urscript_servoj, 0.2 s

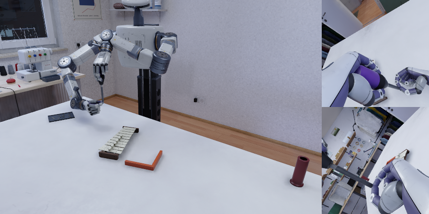R joints 55 38 -101 81 37 46 118, 499 -9 145, -34 93 17, 94 34 0, 0, tips 18 40 107, 19 51 108, 7 45 63, -10 43 56, -22 42 51. L joints 77 14 -70 111 44 -114 86, 501 -13 291, -1 2 -100, -99 -13 0, 27, tips 15 -22 124, 23 -65 125, 5 -63 125, -10 -43 56, -22 -41 51. Torso joints 707. Base. Camera 1510 714 617, -87 -33 -38, -36 93 1
servoj([0.9620, 0.6689, -1.7546, 1.4146, 0.6486, 0.8006, 2.0634]) # right
rq_move(255) # right
set_thumb([0.018, 0.040, 0.107]) # right
set_index([0.019, 0.051, 0.108]) # right
set_middle([0.007, 0.045, 0.063]) # right
set_ring([-0.010, 0.043, 0.056]) # right
set_little([-0.022, 0.042, 0.051]) # right
servoj([1.3477, 0.2375, -1.2248, 1.9376, 0.7722, -1.9812, 1.4986]) # left
rq_move(182) # left
set_thumb([0.015, -0.022, 0.124]) # left
set_index([0.023, -0.065, 0.125]) # left
set_middle([0.005, -0.063, 0.125]) # left
set_ring([-0.010, -0.043, 0.056]) # left
set_little([-0.022, -0.041, 0.051]) # left
set_torso([0.707])
set_base([0.000, 0.000, 0.0000])

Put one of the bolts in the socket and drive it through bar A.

servoj([0.9612, 0.6697, -1.7541, 1.4163, 0.6489, 0.7995, 2.0616]) # right
set_thumb([0.019, 0.047, 0.102]) # right
set_index([0.020, 0.047, 0.106]) # right
set_middle([0.007, 0.045, 0.062]) # right
set_ring([-0.010, 0.043, 0.055]) # right
servoj([1.3493, 0.2372, -1.2234, 1.9392, 0.7724, -1.9835, 1.4993]) # left
rq_move(221) # left
set_thumb([0.019, -0.055, 0.113]) # left
set_index([0.021, -0.048, 0.119]) # left
set_middle([0.005, -0.049, 0.119]) # left
set_little([-0.021, -0.041, 0.051]) # left
